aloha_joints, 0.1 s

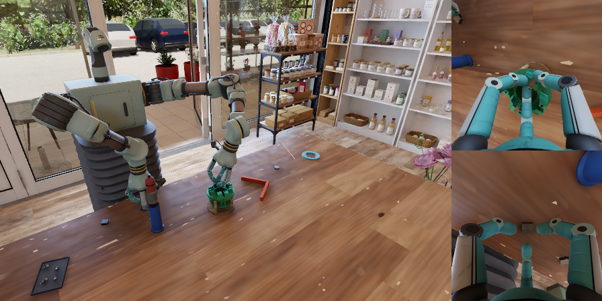R joints 107 3 -132 116 -106 54 -9, 373 -13 788, 1 0 -100, 21 -98 0, 37, tips 0 -26 132, 23 13 133, -24 14 132. L joints 102 44 -119 87 -82 83 128, 500 246 862, -20 -29 -94, -53 83 -15, 14, tips 0 20 146, 6 -4 141, -16 -9 146. Torso joints 304. Base. Camera 1252 -254 1460, -72 52 -46, 59 81 -1
[1.784, 0.776, -2.077, 1.510, -1.426, 1.452, 2.233, 0.10, 0.000, 0.020, 0.146, 0.006, -0.004, 0.141, -0.016, -0.009, 0.146, 1.876, 0.056, -2.303, 2.031, -1.842, 0.935, -0.156, 0.26, 0.000, -0.026, 0.132, 0.023, 0.013, 0.133, -0.024, 0.014, 0.132, 0.304, 0.000, 0.000, 0.000]

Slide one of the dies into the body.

[1.784, 0.776, -2.077, 1.510, -1.426, 1.453, 2.233, 0.00, 0.000, 0.013, 0.144, 0.008, -0.005, 0.143, -0.011, 0.000, 0.143, 1.876, 0.055, -2.303, 2.031, -1.842, 0.935, -0.156, 0.26, 0.000, -0.026, 0.132, 0.023, 0.013, 0.132, -0.024, 0.014, 0.132, 0.304, 0.000, 0.000, 0.000]
